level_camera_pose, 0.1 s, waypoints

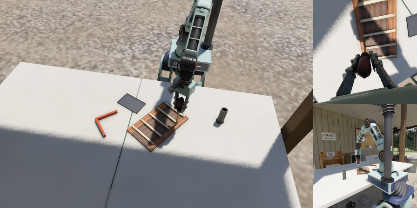R 165 884 765, -1 100 -3, -79 1 62, 30. Base. Camera 1035, 4 75 66, 100 -5 0
R541721441499600497421501562030 B500500500

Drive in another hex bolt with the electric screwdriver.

R541722441499600497421501562001
